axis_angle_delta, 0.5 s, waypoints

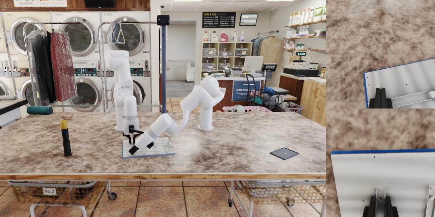R 376 -212 34, 0 0 -100, -14 99 0, 11. L 529 -184 39, -2 -73 -69, -100 5 -2, 0. Camera 1715 -6 627, -96 0 -27, 0 100 0

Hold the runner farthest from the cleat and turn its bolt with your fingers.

right position: 0.1 -0.3 0.0; rotation: -0.58 -0.28 -0.76 0.7; gripper: 0.0
left position: -0.4 0.7 -2.9; rotation: 0.86 0.52 0.00 2.2
